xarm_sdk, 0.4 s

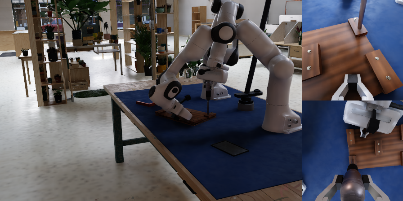R 311 77 197, 34 12 -93, 34 -94 1, 34. L 447 69 30, -77 -7 -64, -10 100 0, 0. Camera 1181 1678 610, -30 -92 -26, -95 32 -3
right.set_servo_cartesian([310.7, 76.9, 197.3, 179.6, -20.9, 20.3])
right.set_gripper_position(363)
left.set_servo_cartesian([446.6, 68.7, 30.2, -179.9, -50.3, -174.5])
left.set_gripper_position(0)

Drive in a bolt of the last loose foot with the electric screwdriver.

right.set_servo_cartesian([310.6, 75.8, 194.2, 179.9, -21.2, 20.2])
right.set_gripper_position(0)
left.set_servo_cartesian([445.3, 69.5, 26.3, -179.8, -50.3, -174.7])
left.set_gripper_position(2)
